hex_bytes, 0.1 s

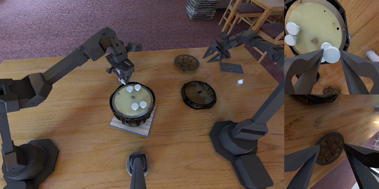R 398 522 652, -56 81 17, -82 -57 3, 46. L -79 433 396, 14 99 -8, -65 15 74, 31. Head -6 54. Camera 659, 0 81 59, 100 0 0

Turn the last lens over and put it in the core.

8016E17B48B580886F4DB84580C85879584D8668DE800800
